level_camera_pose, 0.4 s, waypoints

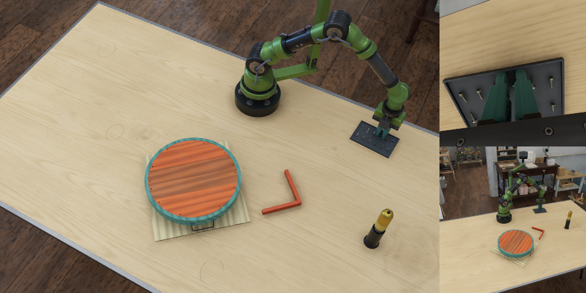R 567 1453 1050, 0 100 0, 82 0 -57, 11. Camera 1468, 0 83 56, 100 1 0
R642863512500600500582500443011

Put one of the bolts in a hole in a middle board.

R641862512500600500582500443000
